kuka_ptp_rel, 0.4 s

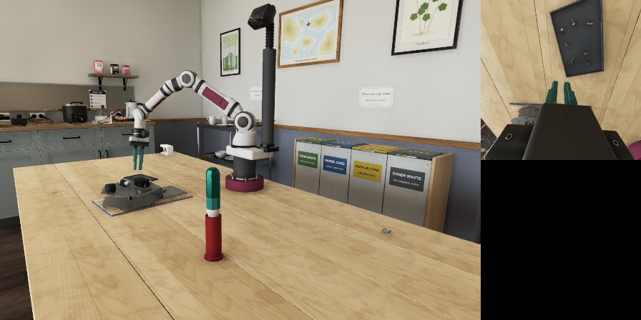R joints 49 49 80 -2 60 23, 358 -333 76, 16 12 -98, -98 12 -14, 12. Camera 809 1027 377, -60 -78 -19, -80 61 1

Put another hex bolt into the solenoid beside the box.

PTP_REL {A1 3.65, A2 0.71, A3 0.88, A4 1.11, A5 -3.45, A6 26.79}
